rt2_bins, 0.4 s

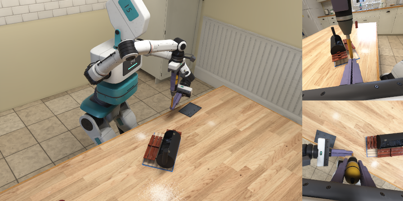R 431 -1 276, 0 0 -100, 0 -100 0, 36. L 430 13 120, 0 -90 -43, -100 0 0, 2. Base. Camera 935 -1310 1094, -37 75 -55, 88 48 6

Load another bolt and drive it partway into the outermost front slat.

0 128 128 128 128 128 128 203 129 128 127 114 127 128 255 128 128 128
